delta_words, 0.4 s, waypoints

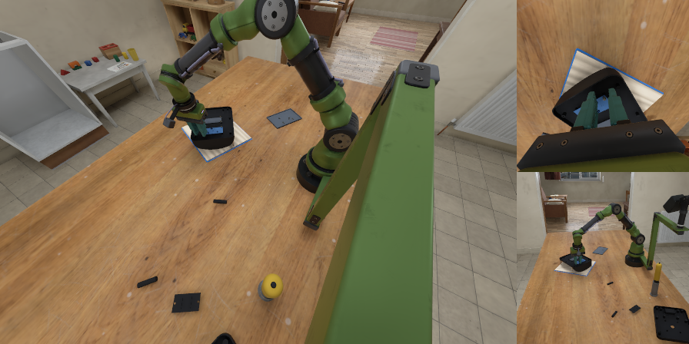R -225 447 518, 4 99 15, -97 0 25, 23. Camera 537, 0 81 59, 100 0 0

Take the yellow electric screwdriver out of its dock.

R up 4 away 1 tipaway 0 open 5
